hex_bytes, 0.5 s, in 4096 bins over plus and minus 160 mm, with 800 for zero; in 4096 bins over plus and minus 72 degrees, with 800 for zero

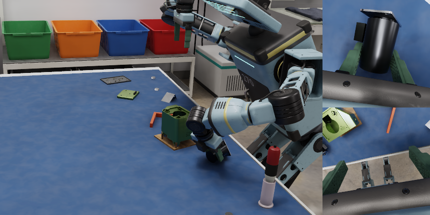R 106 430 1820, -1 100 0, -31 -1 95, 110. L 240 782 1497, 40 84 36, 68 -1 -73, 48. Base. Camera 807, 2 37 93, 100 -5 0

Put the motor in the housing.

8157F784184780082B00085180979B800800800A73800800800
